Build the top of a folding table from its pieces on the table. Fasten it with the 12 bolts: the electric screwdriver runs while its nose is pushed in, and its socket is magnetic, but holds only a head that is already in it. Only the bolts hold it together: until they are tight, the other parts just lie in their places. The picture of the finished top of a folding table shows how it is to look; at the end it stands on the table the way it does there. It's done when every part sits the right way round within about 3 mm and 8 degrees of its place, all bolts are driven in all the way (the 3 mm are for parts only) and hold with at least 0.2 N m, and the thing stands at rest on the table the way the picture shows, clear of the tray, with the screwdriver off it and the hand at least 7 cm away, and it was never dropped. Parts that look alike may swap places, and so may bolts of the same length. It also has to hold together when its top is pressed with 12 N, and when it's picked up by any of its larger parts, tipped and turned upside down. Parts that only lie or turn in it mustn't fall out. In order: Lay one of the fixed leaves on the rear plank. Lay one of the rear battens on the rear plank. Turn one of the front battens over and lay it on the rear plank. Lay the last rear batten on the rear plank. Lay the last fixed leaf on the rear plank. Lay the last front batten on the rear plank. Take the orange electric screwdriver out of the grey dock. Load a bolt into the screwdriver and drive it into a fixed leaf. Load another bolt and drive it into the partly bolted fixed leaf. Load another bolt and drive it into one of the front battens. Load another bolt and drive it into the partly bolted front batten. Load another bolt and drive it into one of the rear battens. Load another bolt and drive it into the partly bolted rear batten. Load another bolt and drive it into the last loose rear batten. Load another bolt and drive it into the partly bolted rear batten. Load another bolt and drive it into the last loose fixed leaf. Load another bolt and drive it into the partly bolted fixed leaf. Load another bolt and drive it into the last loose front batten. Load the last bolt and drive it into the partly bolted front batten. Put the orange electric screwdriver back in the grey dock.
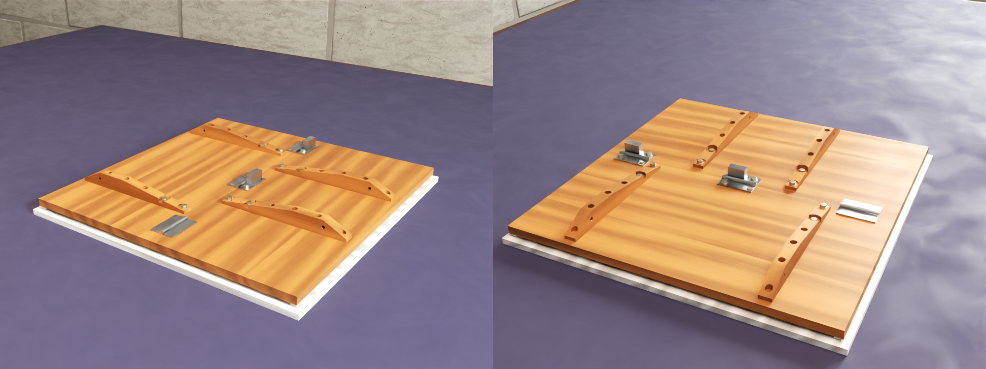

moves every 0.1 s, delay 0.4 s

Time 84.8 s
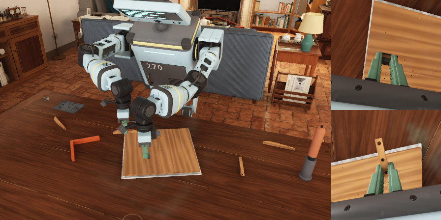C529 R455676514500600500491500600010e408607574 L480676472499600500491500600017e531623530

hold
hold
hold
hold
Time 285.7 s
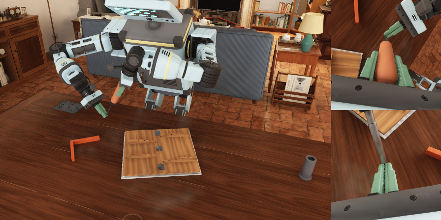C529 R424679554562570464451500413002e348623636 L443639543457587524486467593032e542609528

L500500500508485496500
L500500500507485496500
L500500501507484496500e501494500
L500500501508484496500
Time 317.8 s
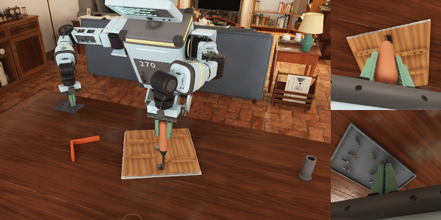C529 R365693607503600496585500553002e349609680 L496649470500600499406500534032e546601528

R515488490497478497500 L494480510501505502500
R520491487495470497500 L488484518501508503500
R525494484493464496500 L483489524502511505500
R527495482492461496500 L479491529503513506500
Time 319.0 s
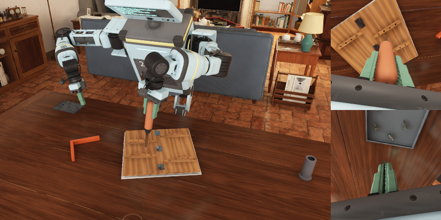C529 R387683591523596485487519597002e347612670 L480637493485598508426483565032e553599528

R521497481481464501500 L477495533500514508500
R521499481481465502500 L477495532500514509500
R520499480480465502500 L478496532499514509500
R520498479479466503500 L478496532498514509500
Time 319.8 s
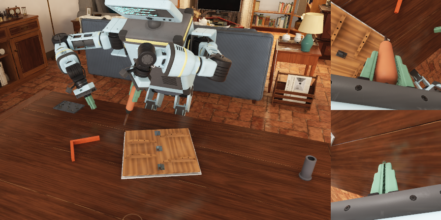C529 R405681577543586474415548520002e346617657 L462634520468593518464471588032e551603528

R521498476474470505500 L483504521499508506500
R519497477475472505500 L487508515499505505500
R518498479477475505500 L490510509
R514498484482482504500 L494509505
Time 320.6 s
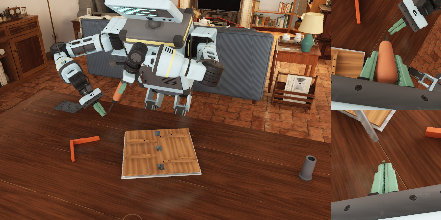C529 R423679556561571465444508418002e349626638 L445636542456587524496471596032e543609528

R500500501500500500500
hold
R500500500
hold
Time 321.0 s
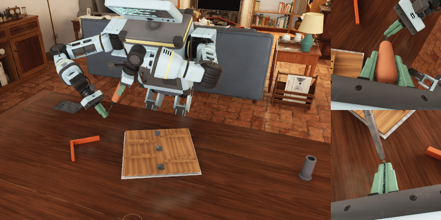C529 R424679554563569464450500413002e349626637 L444637542456587524496471596032e543609528

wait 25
L500500500
L499502501
L498503502
L497503502
L498502501
L499501500
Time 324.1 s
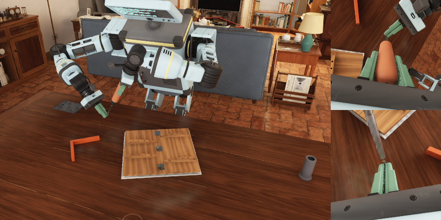C529 R424679554563569464450500413002e349626637 L444638542456587524496471596032e543610528

L499500500502496499500
L499500500505490497500
L500500501507486496500
L500500500508484496500
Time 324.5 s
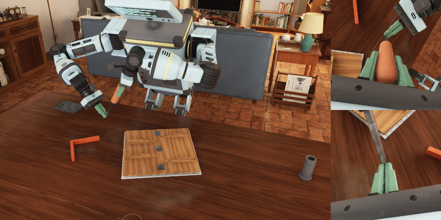C529 R424679554563569464450500413002e349626637 L443639543456587524496471596032e542611528

L500500500508484496500
L500500500508484496500e501495500
L500500501508484496500
L500499500508485496500
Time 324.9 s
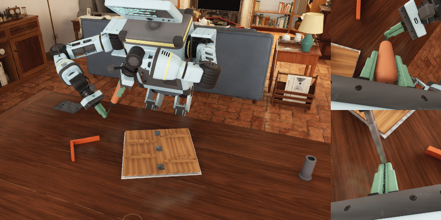C529 R424679554563569464450500413002e349626637 L443639543457587524476463590032e542610528

L500499500507485496500
L500499500508484496500
L500499500508484496500
L500499500508484496500
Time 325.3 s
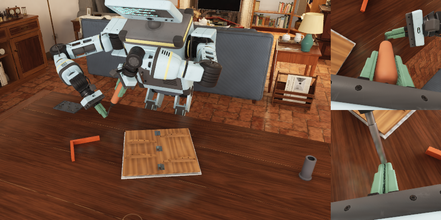C529 R424679554563569464450500413002e349625637 L443640543457587525453455576032e542609528

L500499500507485496500
L500499500508485496500
L500499500508484496500
L500499500508484496500
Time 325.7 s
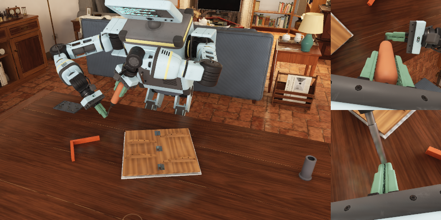C529 R424679554563569464450500413002e349625637 L443640543457587524433451556032e543608528

L500499500506488497500
hold
hold
hold
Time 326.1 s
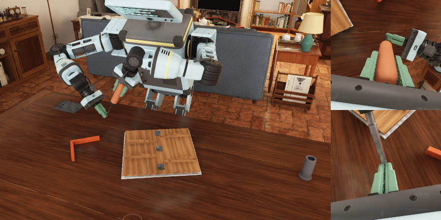C529 R424679554563569464450500413002e349625637 L443640543457587524421451536032e543607528

hold
hold
hold
hold
L500499500500499500500
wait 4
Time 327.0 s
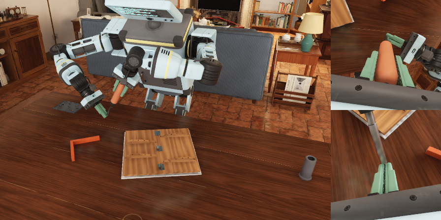C529 R424679554563569464450500413002e349625637 L443640543457587525417451528032e543607528

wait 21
R500500500500500500514
R500500500500500500508
hold
hold
L501499500
R499500501 L502497500
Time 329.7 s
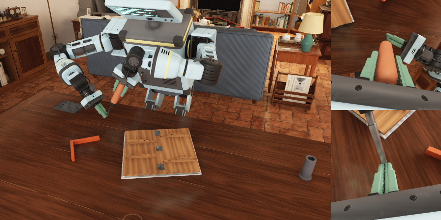C529 R424679554563569464450500413004e349625637 L443640543457587524417451527032e543606528

R496499503500499501500 L503495498
R490498507500499503500 L506492494500500500500
R483498512500498506500 L511491488499500499500
R475499520501495510500 L516491481498500497500
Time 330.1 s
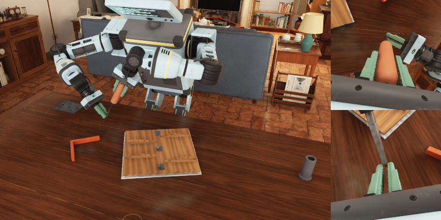C529 R424679554563569464450500413009e349625637 L443640543457587524417451527032e543606528

R469501527501493514500 L519492475498500495500
R464502532501492517500 L522495470497500494500
R461503535502491519500 L523497468496500494500
R460503536504490519500 L524498467496500494500
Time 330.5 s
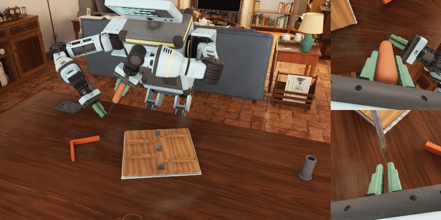C529 R418678558559573466453497412009e347622643 L447637539458588523416453528032e546604528

R460503536504489518500 L524499467497500494500
R460503536505489518500 L524500467497500494500e506491501
R460503536505489518500 L524499467496500494500
R460502536506488518500 L523498468496500494500
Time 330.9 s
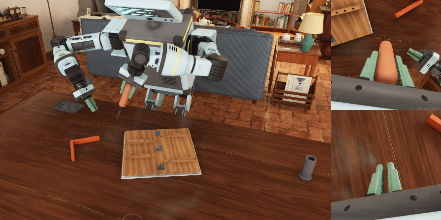C529 R402679572542587475466489406009e345617656 L456635525467593519412463530032e549601528

R460502536507488517500 L523499468496500493500
R463503533507489515500 L523499468496500493500
R468505528506491513500 L524499468496500494500
R476507521505493510500 L524500467496500494500
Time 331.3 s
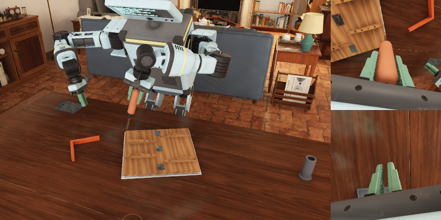C529 R387680586523596485483488402009e346613665 L466635512475596514410471532032e551599528

R485509514504496506500 L523501467496500494500
R493509506502498503500 L522501468496500494500
R498506501 L521502469496500493500
R500503500 L519503472497500494500
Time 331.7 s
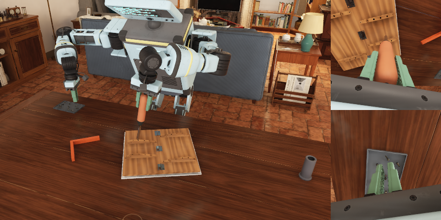C529 R369682602500600497503497400009e348610676 L477635496486599508407484533032e551596529

L517506476497500495500
L512509484
L506511491499500498500
L503509496
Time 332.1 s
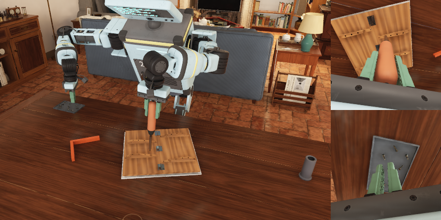C529 R367685604496600499506500400009e348610676 L486636483495600503406494534032e548595529

L500506500
hold
hold
hold
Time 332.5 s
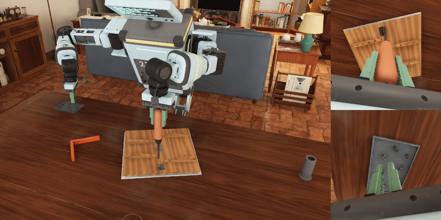C529 R367685604496600499506500400009e348610676 L491640475500600500406500534032e546596528

hold
hold
hold
hold
L500499500
